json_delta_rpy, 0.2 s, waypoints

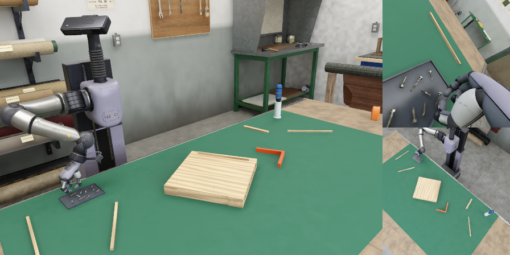R 404 -310 19, 0 0 -100, 23 -97 0, 3, tips 14 28 90, 15 51 92, 6 37 62, -8 34 55. Base. Camera 1487 -536 654, -74 56 -37, 62 79 -4

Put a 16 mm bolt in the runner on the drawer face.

{"arm": {"position": {"x": 7.7, "y": 2.5, "z": -2.2}, "grip": 0.05, "thumb": {"thumb_x": 0.1, "thumb_y": -0.4, "thumb_z": -0.5}, "index": {"index_x": -0.1, "index_y": -0.2, "index_z": 0.0}, "middle": {"middle_x": 0.0, "middle_y": 0.0, "middle_z": 0.1}, "ring": {"ring_x": 0.0, "ring_y": 0.0, "ring_z": 0.1}}, "base": {"forward": -0.1, "left": 0.0, "turn_left": 0.0}}
